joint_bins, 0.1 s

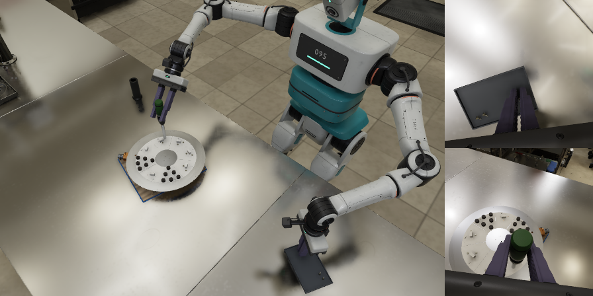R joints 93 64 -99 94 -97 39 11, 642 -308 185, 65 27 -71, 39 -92 0, 30. L joints 71 48 -81 71 -101 81 -9, 542 363 15, 0 0 -100, -52 -86 0, 6. Torso joints 332. Base. Camera 1028 515 1025, -43 -49 -76, -77 64 1

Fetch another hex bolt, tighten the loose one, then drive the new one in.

128 128 128 128 128 128 128 1 128 128 128 129 128 129 128 0 128 128 128 128
